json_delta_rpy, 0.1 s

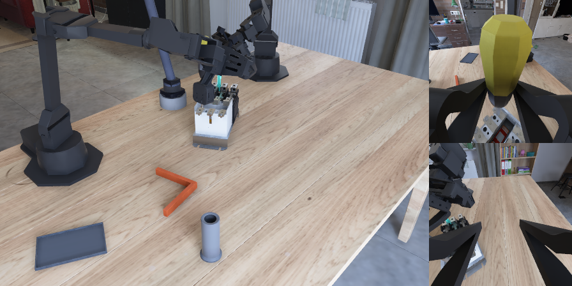R 423 -104 286, 1 86 -50, 100 0 1, 54. L 263 -94 260, -28 -85 -43, -94 33 -4, 30. Camera 1019 -832 664, -59 60 -54, 72 69 -1

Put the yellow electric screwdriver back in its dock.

{"left": {"position": {"x": 12.3, "y": 6.2, "z": 4.9}, "rotation": {"roll": 0.3, "pitch": 0.0, "yaw": 1.5}, "grip": 0.29}}
